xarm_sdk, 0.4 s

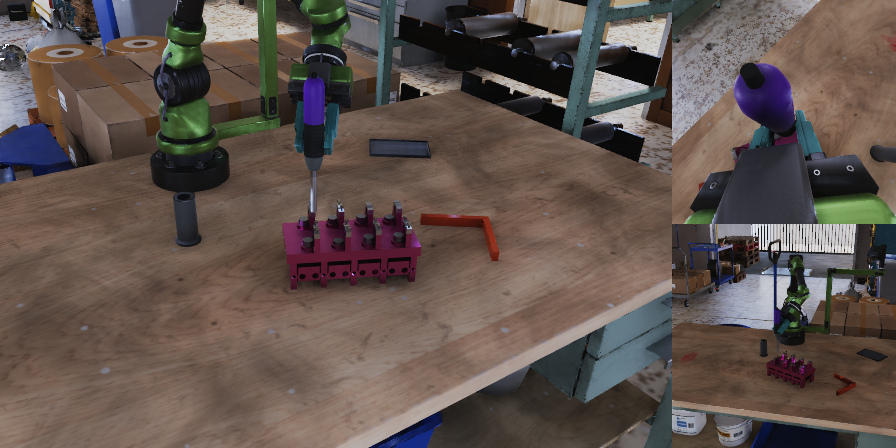R 482 23 246, 54 -46 -70, -65 -76 0, 33. Camera 1270 -463 631, -72 49 -49, 55 84 2
arm.set_servo_cartesian([481.7, 22.9, 245.6, 179.9, -45.2, -40.3])
arm.set_gripper_position(298)

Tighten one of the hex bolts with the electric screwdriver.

arm.set_servo_cartesian([484.2, 24.9, 239.9, 180.2, -45.3, -40.3])
arm.set_gripper_position(0)
